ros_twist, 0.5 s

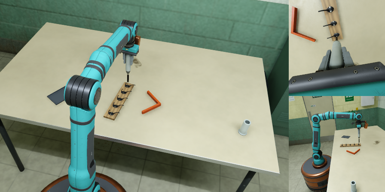R 699 241 201, 1 0 -100, -29 96 0, 30. Base. Camera -300 -555 1199, 59 39 -71, 60 -80 5

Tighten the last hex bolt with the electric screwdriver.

twist: {linear: {x: 0.002, y: 0.002, z: -0.019}, angular: {x: 0.00, y: 0.00, z: 0.00}}
gripper: {position: 0.001}
cmd_vel: {linear: {x: 0.000, y: 0.000}, angular: {z: 0.000}}
